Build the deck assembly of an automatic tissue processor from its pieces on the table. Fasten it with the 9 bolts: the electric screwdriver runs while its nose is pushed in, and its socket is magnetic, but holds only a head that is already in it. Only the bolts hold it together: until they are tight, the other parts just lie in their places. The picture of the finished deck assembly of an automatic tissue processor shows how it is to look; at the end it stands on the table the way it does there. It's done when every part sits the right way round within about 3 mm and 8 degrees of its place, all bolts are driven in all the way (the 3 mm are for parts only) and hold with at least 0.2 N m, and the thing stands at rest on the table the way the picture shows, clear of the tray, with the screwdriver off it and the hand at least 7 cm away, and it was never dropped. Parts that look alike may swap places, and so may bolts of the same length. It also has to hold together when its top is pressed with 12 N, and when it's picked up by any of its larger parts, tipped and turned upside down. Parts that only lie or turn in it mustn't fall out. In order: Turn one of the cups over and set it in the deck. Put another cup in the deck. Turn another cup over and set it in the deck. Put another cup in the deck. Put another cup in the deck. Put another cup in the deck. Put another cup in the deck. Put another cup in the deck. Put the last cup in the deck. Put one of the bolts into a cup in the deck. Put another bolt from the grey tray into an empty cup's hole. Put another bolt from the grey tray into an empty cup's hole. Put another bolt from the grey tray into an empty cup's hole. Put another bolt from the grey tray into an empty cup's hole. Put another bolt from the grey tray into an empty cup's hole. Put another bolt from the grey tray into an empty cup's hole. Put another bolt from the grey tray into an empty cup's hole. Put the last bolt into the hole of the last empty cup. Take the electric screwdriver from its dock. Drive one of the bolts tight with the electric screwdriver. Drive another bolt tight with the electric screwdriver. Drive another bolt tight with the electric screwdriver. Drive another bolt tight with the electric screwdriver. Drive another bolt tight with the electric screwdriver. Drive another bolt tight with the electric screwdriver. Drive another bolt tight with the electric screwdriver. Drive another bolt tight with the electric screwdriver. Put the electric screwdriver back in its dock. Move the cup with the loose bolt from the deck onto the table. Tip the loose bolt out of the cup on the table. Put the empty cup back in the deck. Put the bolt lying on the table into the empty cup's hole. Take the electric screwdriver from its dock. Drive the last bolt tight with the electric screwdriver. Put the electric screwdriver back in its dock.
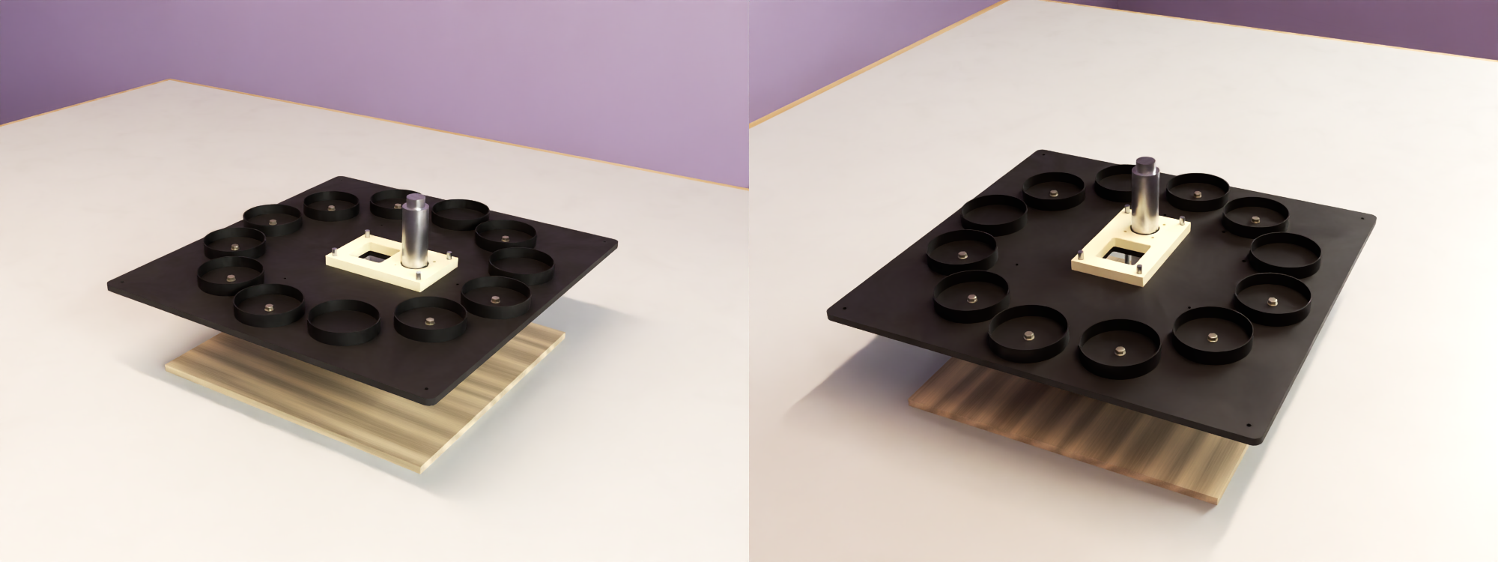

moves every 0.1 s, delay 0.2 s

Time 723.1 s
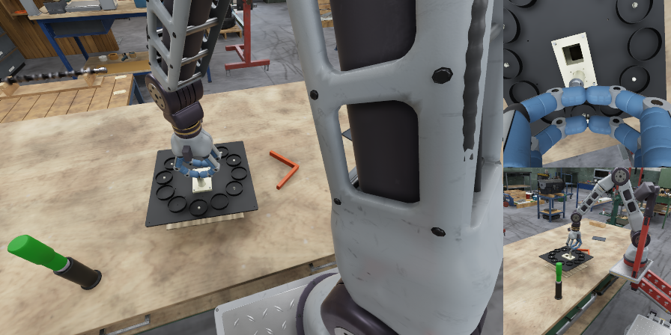C548 R464613344500600505600500493000t518493630i518506629m482508630r482492631e508480295 E484548

R480531489497516501500
R490532494499512501500
R498527497500508501500
R501516499500505501500
R501507500
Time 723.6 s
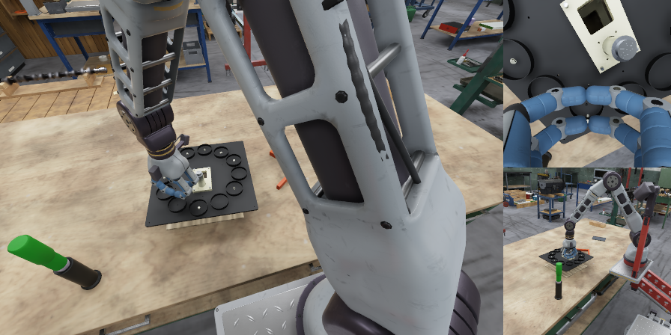C548 R450625337500600499594499465000t518493630i518506629m482508630r482492631e495488300 E484548

hold
hold
hold
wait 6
Rm500497499
R499503500498499501500
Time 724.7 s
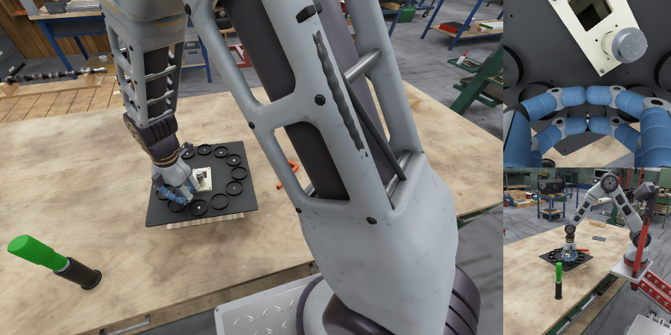C548 R451629337499600499592500461000t518493630i518506629m482508630r482492631e493490302 E484548

R497506500497499501500
R498506500497499501500
R499504499
hold
hold
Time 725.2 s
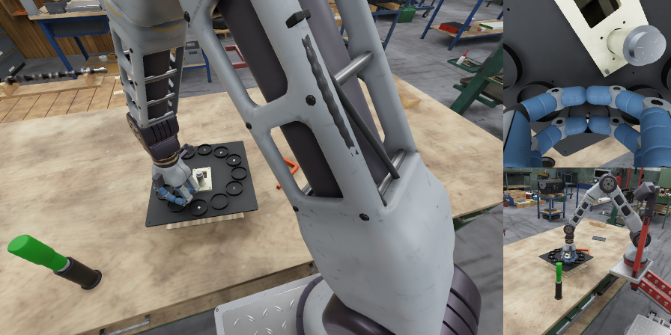C548 R450631337498600496593500462000t518493630i518506629m482508631r482492631e492491303 E484548

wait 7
R500500500501499500500
R500501500501498500500
hold
hold
hold
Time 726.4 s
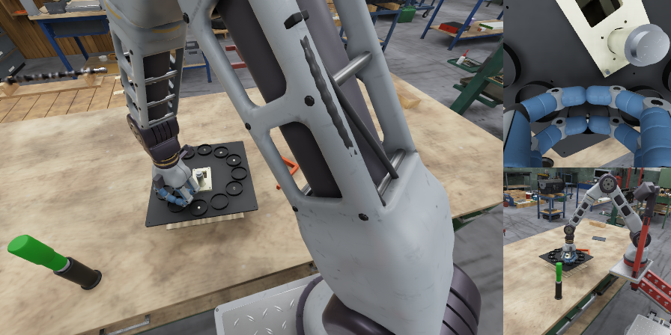C548 R450632336498600496593501463000t518493630i518506629m482508631r482492631e492491303 E484548

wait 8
R500501500
hold
hold
hold
hold
R500501499
hold
hold
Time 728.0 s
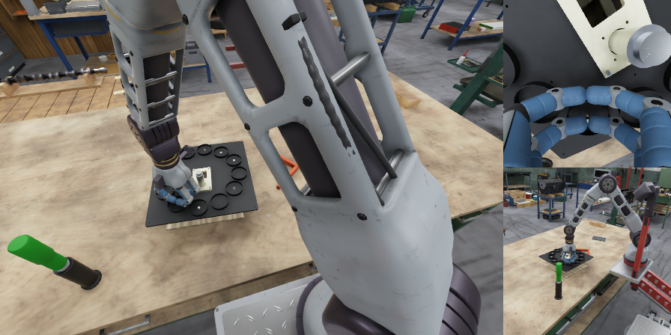C548 R450632336498600496593501464000t518493630i518506629m482508631r482492631e491492304 E484548

hold
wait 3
R500501500
hold
hold
hold
